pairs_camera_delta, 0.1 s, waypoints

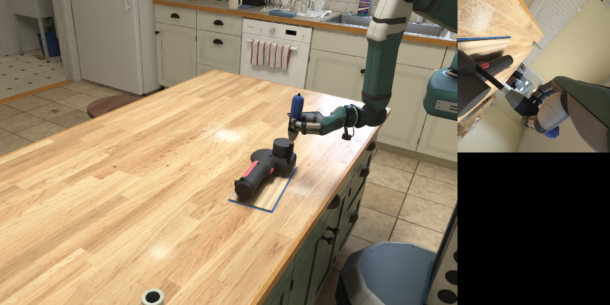R 198 -92 1149, -94 -19 30, -35 42 -84, 26, tips 16 27 124, 24 67 125, 7 68 125. Base. Camera 653, 4 -88 -47

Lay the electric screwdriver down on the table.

position x=+1 y=-3 z=-2 rotation rx=-0.1 ry=-0.2 rz=-0.2 grip=-14 thumb thumb_x=+2 thumb_y=+35 thumb_z=-14 index index_x=-3 index_y=-18 index_z=-6 middle middle_x=-2 middle_y=-16 middle_z=-6
